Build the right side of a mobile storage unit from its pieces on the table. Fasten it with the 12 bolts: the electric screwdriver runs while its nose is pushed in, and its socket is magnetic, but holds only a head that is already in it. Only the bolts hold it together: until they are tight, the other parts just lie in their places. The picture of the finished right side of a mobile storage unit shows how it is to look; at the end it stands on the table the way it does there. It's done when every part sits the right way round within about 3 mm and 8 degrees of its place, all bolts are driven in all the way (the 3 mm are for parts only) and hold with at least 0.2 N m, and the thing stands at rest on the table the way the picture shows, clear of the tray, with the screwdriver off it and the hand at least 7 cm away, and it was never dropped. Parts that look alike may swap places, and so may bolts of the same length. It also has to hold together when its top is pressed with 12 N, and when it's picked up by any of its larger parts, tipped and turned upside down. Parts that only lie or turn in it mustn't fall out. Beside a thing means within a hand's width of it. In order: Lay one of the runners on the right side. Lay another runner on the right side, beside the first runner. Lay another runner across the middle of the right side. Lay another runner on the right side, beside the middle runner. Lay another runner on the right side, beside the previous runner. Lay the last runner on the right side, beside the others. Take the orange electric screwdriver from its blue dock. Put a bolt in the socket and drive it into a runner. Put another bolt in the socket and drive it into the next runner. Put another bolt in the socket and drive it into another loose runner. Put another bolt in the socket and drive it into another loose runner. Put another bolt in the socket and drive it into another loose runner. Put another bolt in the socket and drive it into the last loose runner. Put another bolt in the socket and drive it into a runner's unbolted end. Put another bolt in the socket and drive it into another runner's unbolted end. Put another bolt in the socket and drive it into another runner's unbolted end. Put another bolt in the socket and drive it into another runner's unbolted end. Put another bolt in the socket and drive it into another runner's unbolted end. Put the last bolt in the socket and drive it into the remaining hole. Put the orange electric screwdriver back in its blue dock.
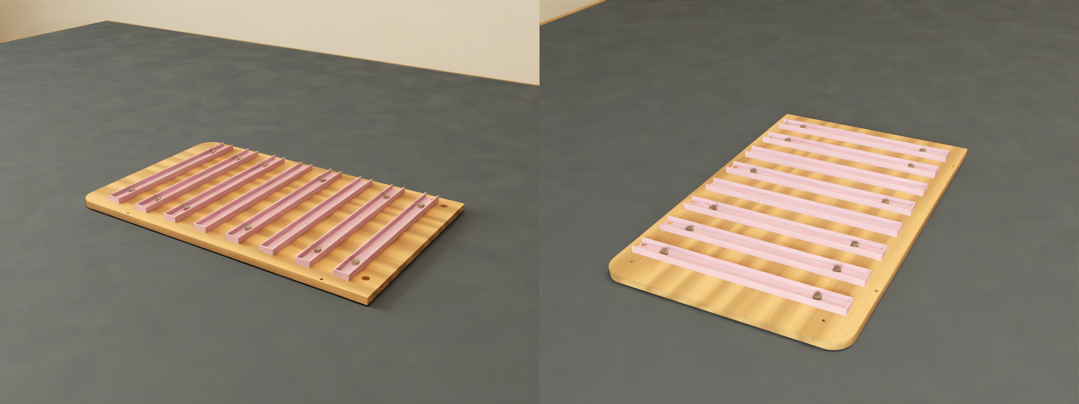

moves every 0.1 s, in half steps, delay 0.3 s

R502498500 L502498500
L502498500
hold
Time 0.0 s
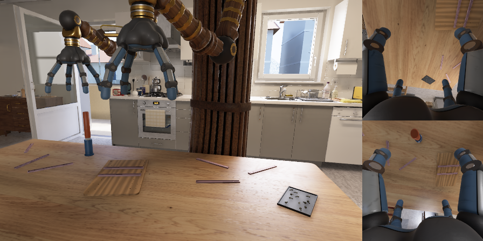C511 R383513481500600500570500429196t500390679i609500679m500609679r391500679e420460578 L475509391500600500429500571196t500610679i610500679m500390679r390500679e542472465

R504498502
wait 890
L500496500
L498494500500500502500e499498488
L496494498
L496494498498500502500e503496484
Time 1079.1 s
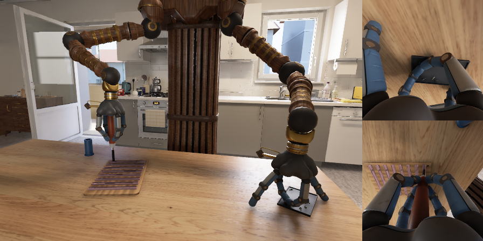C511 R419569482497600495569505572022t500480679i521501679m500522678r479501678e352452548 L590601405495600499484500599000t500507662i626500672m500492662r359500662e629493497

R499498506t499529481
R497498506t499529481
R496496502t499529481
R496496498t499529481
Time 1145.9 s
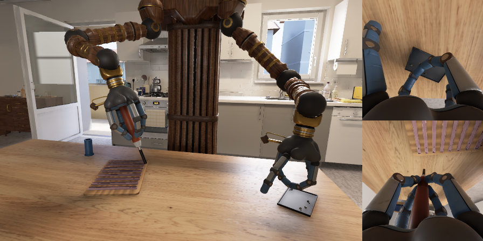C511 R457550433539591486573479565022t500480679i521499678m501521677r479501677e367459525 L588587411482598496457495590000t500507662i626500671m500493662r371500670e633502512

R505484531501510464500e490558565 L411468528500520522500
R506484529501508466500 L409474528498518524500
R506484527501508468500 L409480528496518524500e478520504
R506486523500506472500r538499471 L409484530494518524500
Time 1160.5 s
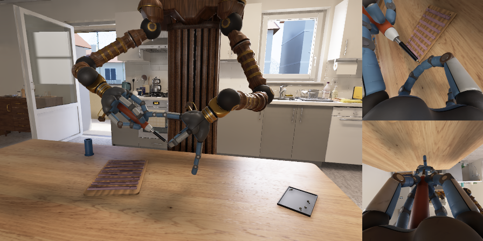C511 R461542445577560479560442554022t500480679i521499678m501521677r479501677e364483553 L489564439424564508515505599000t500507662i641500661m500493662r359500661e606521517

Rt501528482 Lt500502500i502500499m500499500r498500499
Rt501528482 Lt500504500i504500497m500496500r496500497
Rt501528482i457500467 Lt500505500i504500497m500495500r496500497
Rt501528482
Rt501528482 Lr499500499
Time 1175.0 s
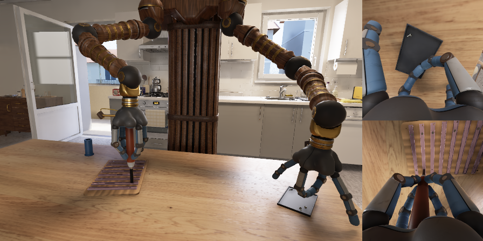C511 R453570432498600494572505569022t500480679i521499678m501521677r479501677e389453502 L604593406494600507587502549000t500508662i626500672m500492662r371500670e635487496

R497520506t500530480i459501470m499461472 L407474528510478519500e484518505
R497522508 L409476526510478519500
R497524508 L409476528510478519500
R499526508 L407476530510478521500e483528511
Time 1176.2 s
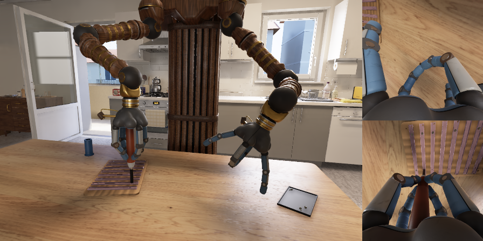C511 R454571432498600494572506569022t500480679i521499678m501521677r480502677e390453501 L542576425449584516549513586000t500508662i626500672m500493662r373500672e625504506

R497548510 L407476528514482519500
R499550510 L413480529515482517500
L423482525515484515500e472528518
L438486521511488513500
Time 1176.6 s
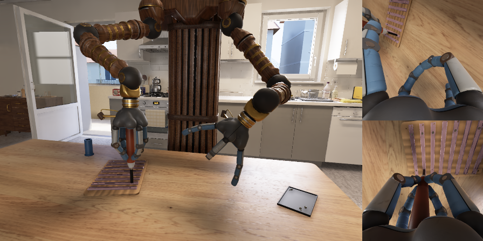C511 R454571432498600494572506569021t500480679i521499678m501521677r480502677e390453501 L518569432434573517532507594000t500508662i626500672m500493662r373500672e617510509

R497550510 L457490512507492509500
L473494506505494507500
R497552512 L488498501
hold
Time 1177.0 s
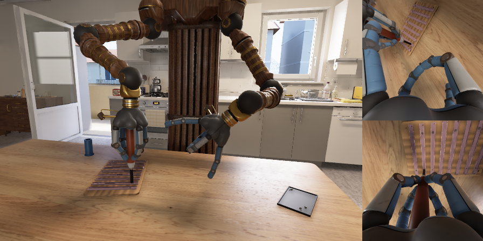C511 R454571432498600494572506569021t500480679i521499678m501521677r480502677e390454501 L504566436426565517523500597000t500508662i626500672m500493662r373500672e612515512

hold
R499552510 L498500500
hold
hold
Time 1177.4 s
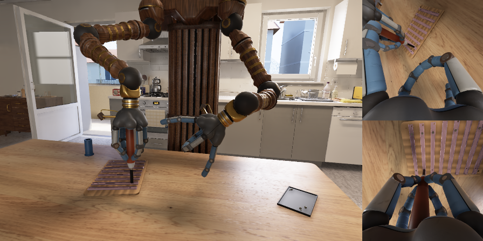C511 R454571432498600494572506569021t500480679i521499678m501521677r480502677e390454501 L503566436425564516521500598000t500508662i626500672m500493662r373500672e611516513

R497552512
hold
hold
hold
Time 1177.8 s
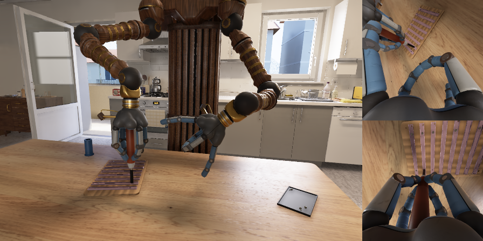C511 R454571431498600494572506570021t500480679i521498678m503521677r480503677e390454501 L503566436425564516521500598000t500508662i626500672m500493662r373500672e611516513

hold
hold
hold
hold
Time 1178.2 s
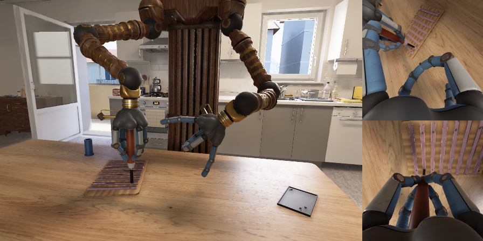C511 R454571432498600494572506569021t500480679i521498678m502521677r480503677e390454501 L503566436425564516521500598000t500508662i626500672m500493662r373500672e611516513

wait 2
R497552512502496502500
R497548512502492502500
R495492506500492500500e496490500
R492412497
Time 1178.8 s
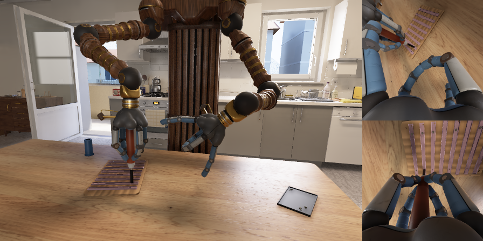C511 R454571432497600494570506571021t500480679i521499678m502521677r480502677e390454501 L503566436425564516521500598000t500508662i626500672m500493662r373500672e611516513

R494392495i459501469e480436498
R500438504
R503486508
hold
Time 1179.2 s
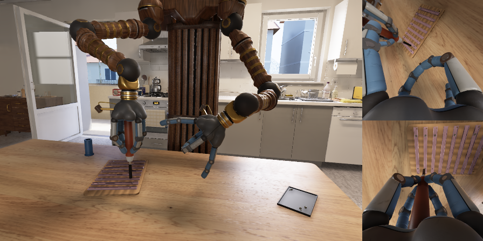C511 R452558430498600494569506573022t500480679i521499678m501521677r480502677e386444502 L502566435425564517521499598000t500508662i626500672m500493662r373500672e611516513

R500498500502500500500m499461471
hold
hold
hold
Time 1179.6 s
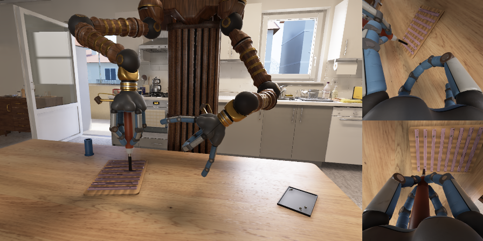C511 R453556431498600495568506573022t500480679i521499678m501521677r480502677e386444501 L503566436425564516521500598000t500508662i626500672m500493662r373500672e611516514

hold
hold
Ri458500469
hold
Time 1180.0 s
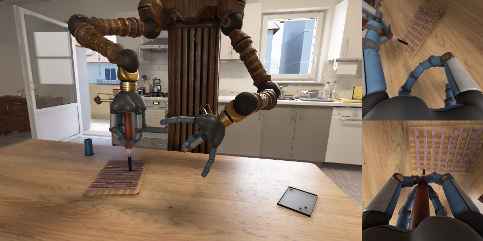C511 R453556431498600495568505573022t500480679i521499678m501521677r480502677e386443501 L503566436425564516521500598000t500508662i626500672m500493662r373500672e611516514

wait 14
Rr538499472
hold
Rm500461471
hold
hold
hold
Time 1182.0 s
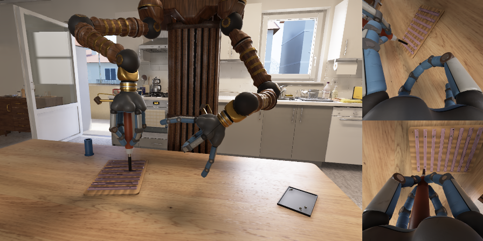C511 R453557431498600495568505573022t500480679i521499678m501521677r480502677e386444501 L503566436425564516521500598000t500508662i626500672m500493662r373500672e611516514

Rm499461471
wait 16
R502496504498500498500
R503494508499502494500
R503490512497506486500t500529480
R503484516496508476500
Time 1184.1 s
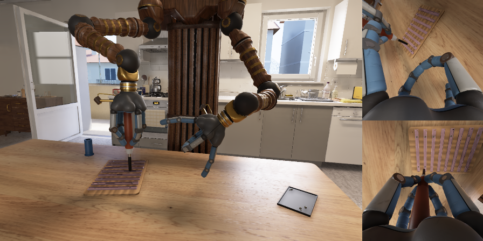C511 R453556431499600494569505573022t500480679i521499678m501521677r480502677e385444502 L503566436425564516521500598000t500508662i626500672m500493662r373500672e611516514

R504482518497510470500 L500498504498498500500
R506482521495510467500e453528554 L498498504496496500500
R506480521495510467500 L500500504492490501500
R506480521495510467500i458501468 L502500504486484503500
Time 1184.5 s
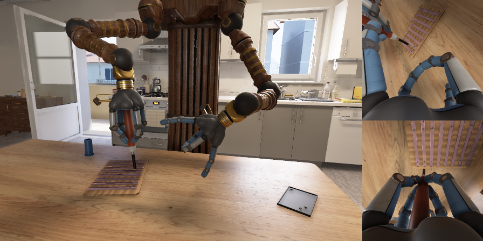C511 R454554434514599492573495569022t500480679i521499678m502521677r480502677e377448510 L503566436425564516521500598000t500508662i626500672m500493662r373500672e611516514

R508480521495512465500 L501500506482480504500
R508480521497512466500 L501500506480476504500e489538575
R508482523499510466500 L497500506482476504500
R508482521499508466500e482554563 L495500506482478504500
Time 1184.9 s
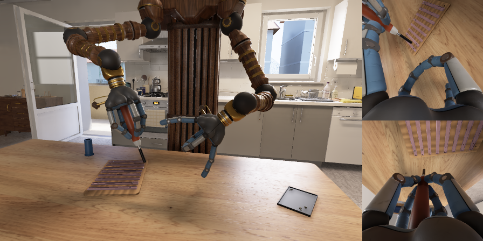C511 R457550437537592486575479563022t500480679i521499678m502521677r480502677e367455524 L503566436423563501509510599000t500508662i626500672m500493662r373500672e610522526

R508482519499508466500 L487498507486482503500
R508484519499508466500 L479498508490488501500
R508484519499508466500e501562558 L471500510494494501500
R509484517501508468500 L465500509
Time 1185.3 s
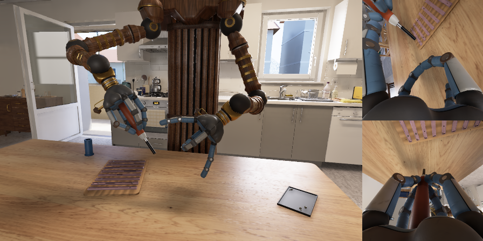C511 R459545442561577482571458557022t500480679i521499678m502521677r480502677e362467539 L500566436423559478491524597000t500508662i626500672m500493662r373500672e606529543

R507486513500506476500 L469500509
R505490508499504484500 L477500508
R505494507 L489500507
R504496504500500496500 L498498504
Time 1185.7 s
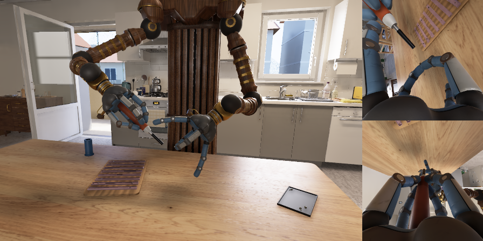C511 R461542445575563478563444554022t500480679i521499678m502521677r480502677e362479551 L493567438423559476490526596000t500508662i626500672m500493662r373500672e602531545

R504496502500500498500 L502498502
hold
R502498502
hold
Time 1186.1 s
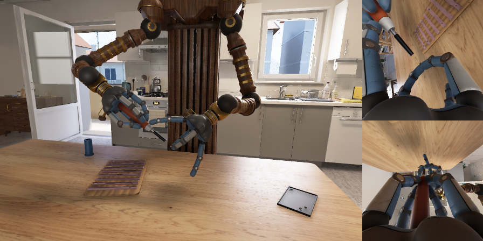C511 R462542445576561477562442553022t500480679i521499678m502521677r480502677e363482554 L492567438423559476490526596000t500508662i626500672m500493662r373500672e600531545

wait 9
Rm498461471
hold
hold
hold
hold
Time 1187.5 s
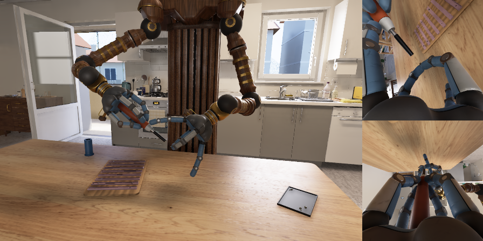C511 R462542445576561477562442553022t500480679i521499678m501521677r480502677e363482554 L492567438423559476490526596000t500508662i626500672m500493662r373500672e601531545

hold
hold
hold
hold
hold
hold
hold
hold
hold
Rm499461471
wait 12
Rt501529481
hold
hold
hold
hold
hold
hold
hold
Rt501529481
Rt501529481
Rt501529481 L502498502
Rt501529481 L500496504498498500500i502500499r499500499
Rt501529481 L496492504t500500501i504500498m500502499r496500498
Rt501529481 L490486505496496502500i506500497m500501499r494500496
Rt501529481 L483482507494494501500i507500496r493500496
Rt501529481 L483482507494494501500i506500496r494500496
Rt501529481 L488486505496494502500i505500496r494500496
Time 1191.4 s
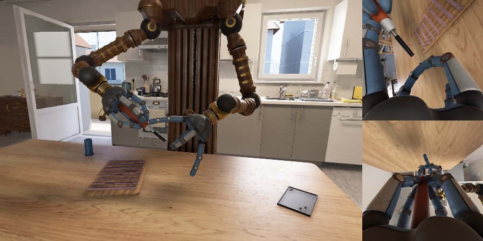C511 R462542445576561478562442553022t500480679i521499678m501521677r480502677e363482554 L491565438423558474488527595000t500508663i630500670m500493662r370500670e600531546

Rt501529481 L493488505i504500496m500501500r496500497
Rt501529481 L495492506i504500497r496500497
Rt501529481 L498496504t500499499
Rt501529481 L498496504i503500498r498500498
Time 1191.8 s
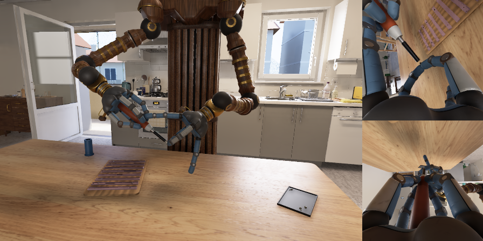C511 R462542445576561477562442553022t500480679i521499678m501521677r480502677e363482554 L487562439424557469484530594000t500508663i636500665m500493662r363500665e599532548

Rt501529481 L498496502r498500498
Rt501529481 L498496502
Rt501529481 L500496504i501500499
Rt501529481
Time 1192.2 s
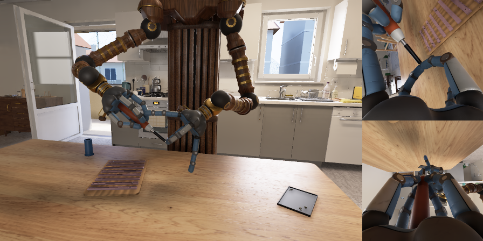C511 R462542445576561477562442553022t500480679i521499678m501521677r480502677e363482554 L487562439424557469484530594000t500508663i640500663m500493662r361500663e598532548

Rt501529481 L502496504r499500500
Rt501529481 L500496504
Rt501529481 L500498504
Rt501529481 Lr499500499
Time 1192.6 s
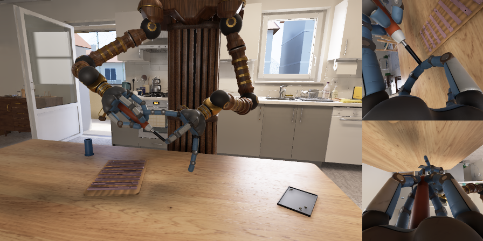C511 R461542445576561477562442553022t500480679i521499678m501521677r480502677e363482554 L486561439424557469484530594000t500508663i641500662m500492663r360500662e598532548

Rt501529481 L500498504
Rt501529481
Rt501529481 L502500502
Rt501529481 L506502501
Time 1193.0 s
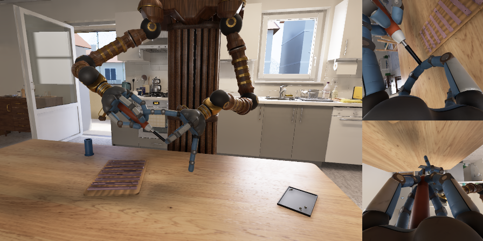C511 R461542445576561478562442553022t500480679i521499678m501521677r480502677e363482554 L486561440424557469484530594000t500508663i641500662m500492663r359500662e598532548

Rt501529481 L512506501
Rt501529481 L514508499
Rt501529481 L514508499
Rt501529481 L512508499
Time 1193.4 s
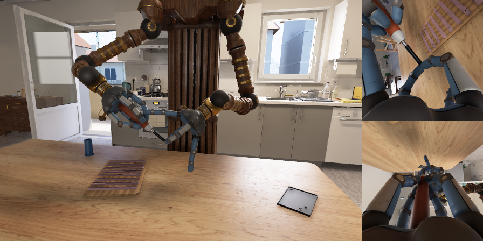C511 R462542445576561478562442553022t500480679i521498678m502521677r480502677e363482553 L487562439424557469484530594000t500508663i641500662m500492663r360500663e599532548

Rt501529481
Rt501529481 L506500501
Rt501529481
Rt501529481
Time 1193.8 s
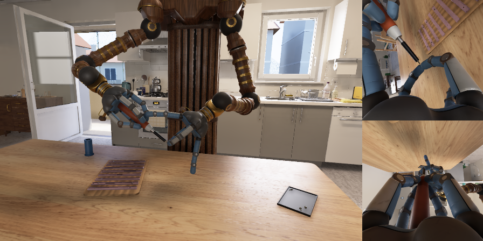C511 R462542445576561478562442553022t500480679i521498678m502521677r480502677e363482554 L489564439424556469484530594000t500508663i641500662m500493662r360500663e601531548

Rt501529481
Rt501529481
Rt501529481
Rt501529481
Rt501529481
Rt501529481 Li501500500
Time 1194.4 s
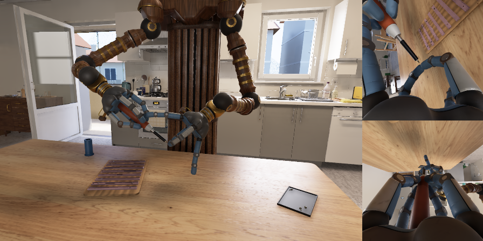C511 R462542445576561477562442553022t500480679i521498678m502521677r480502677e363482554 L489564439424557469484530594000t500508663i641500662m500493662r360500663e601531548

Rt501529481
Rt501529481
Rt501529481 Li500500499
Rt501529481 Li501500499
Rt501529481m498460471 Li501500499
Rt501529481 Li500500501
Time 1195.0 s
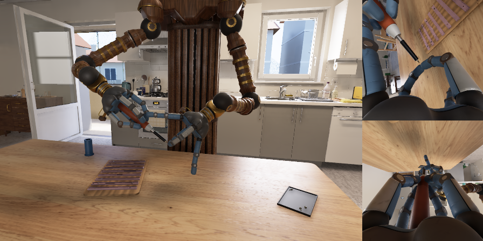C511 R462542445576561477562442553022t500480679i521498678m502521677r480502677e363482554 L489564439424557469484530594000t500508663i642500662m500493662r360500663e601531548

Rt501529481
Rt501529481 Li499500501
Rt501529481 Li501500499
Rt501529481
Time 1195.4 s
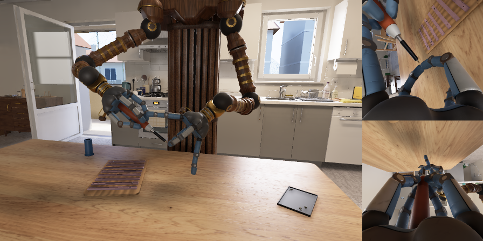C511 R462542445576561477562442553022t500480679i521499678m501521677r480502677e363482554 L489564439424557469484530594000t500508663i643500661m500493662r360500663e601531548

Rt501529481
Rt501529481
Rt501529481
Rt501529481
Rt501529481
Rt501529481
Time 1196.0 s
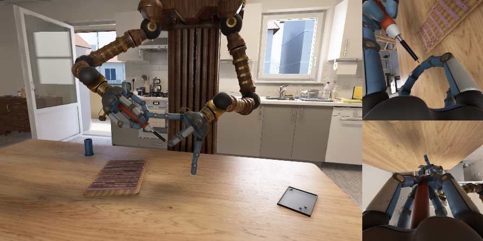C511 R462542445576561477562442553022t500480679i521499678m501521677r480502677e363482554 L489564439424557469484530594000t500508663i641500662m500493662r360500663e601531548

Rt501529481
Rt501529481
Rt501529481
Rt501529481
Rt501529481
Rt501529481
Rt501529481
Rt501529481
Rt501529481
Rt501529481
Rt501529481
Rt501529481
Rt501529481
Rt501529481
Rt501529481
Rt501528481
Rt501528481
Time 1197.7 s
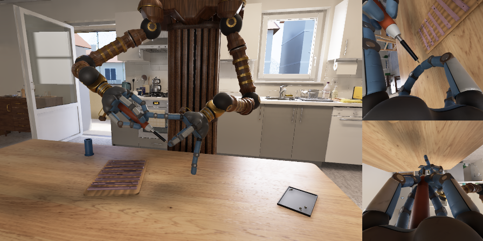C511 R462542445576561477562442553022t500480679i521498678m501521677r480502677e363482554 L489564439424557469484530594000t500508663i641500662m500493662r360500663e601531548

Rt501529481
Rt501529481
Rt501529481
Rt501528481
Rt501528481
Rt501528481
Rt501529481
Rt501529481 Lt500501500i503500497m499500500r496500496
Rt501528481 Lt500502500i504500496m500498500r495500496
Rt501528481m499460470 Lt500504500i505500496m500496500
Rt501528481 Lt500504500m500495500r497500497
Rt501529481 Lr495500496
Rt501528481
Rt501528481
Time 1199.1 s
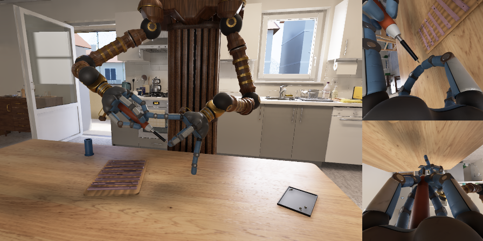C511 R462542445576561477562442553022t500480679i521498678m501521677r480502677e363482554 L489564439424557469484530594002t500511662i644500660m500490662r358500661e601531548

Rt501528481
Rt501528481i458502467
Rt501528481
Rt501528481
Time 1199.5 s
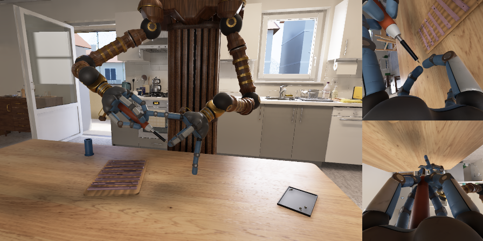C511 R462542445576561477562442553022t500480679i521498678m501521677r480502677e363482554 L489564439424557469484530594005t500512663i646500658m500488662r356500659e601531548

Rt501528481
Rt501528481
Rt501528481
Rt501528481
R500496502t501528481
R496494504500500502500t501528481 L510500503
R492492505499500506500t501528481 L522500504e527490490
R492500503501496516500t501528481 L540502500502498498500e548480482
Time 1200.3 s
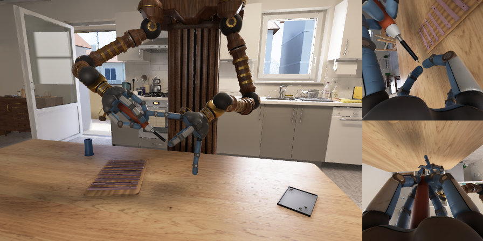C511 R461542445576561477562442553022t500480679i521499678m501521677r480502677e363482554 L489564439424556469484530594005t500512663i646500658m500488662r356500659e601531548

R496510500502494526500t501528481 L559504493507496495500
R499516494501494532500t501528481e493436437 L576510483511494491500
R499520494501492536500t501528481 L585516471515490487500
R497520494501492536500t501528481 L585520467518488483500
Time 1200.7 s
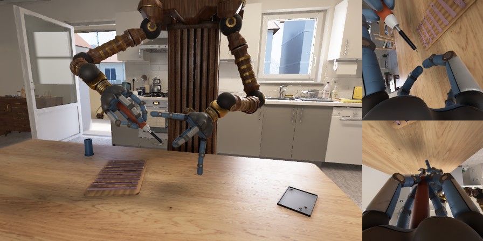C511 R459544445567571480568451555022t500480679i521499678m501521677r480502677e361475549 L499565438426560469483527595005t500512663i646500658m500488662r356500659e610528546

R497520494503492536500t501528481 L583522469518488481500
R494520495503492536500t501528481e523442424 L583522473518488481500
R497520494503490536500t501528481 L585520473518488483500
R497520494505490537500t501528481 L587520471518488483500e509488467
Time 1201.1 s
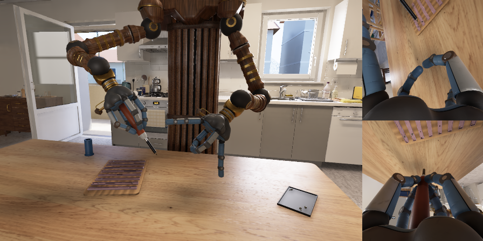C511 R458550443546587485575470559022t500480679i521499678m501521677r480502677e362462535 L519570431437572472477517596005t500512663i646500658m500488662r355500659e614526542

R497520494505490537500t501528481 L587522469518488481500
R494522495505490537500t501528481 L585522469516486481500
R496522496505490535500t501528481 L585520467516486481500
R496524496505492533500t501528481r538500471 L585520469516486481500
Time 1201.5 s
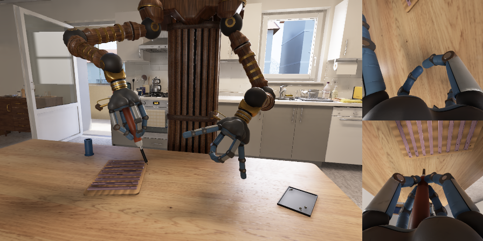C511 R456555442525596490576487563022t500480679i521499678m501521677r480502677e369451519 L536575425447582477471508595005t500512663i646500658m500488662r355500659e618522536

R498524496506492529500t501528481e559486443 L583522473514486481500e524470452
R498522498502494518500t501528481 L585522473514486481500
R500516502t501528481 L589520470514484481500
Rt501528481 L587518469512484479500e516466451
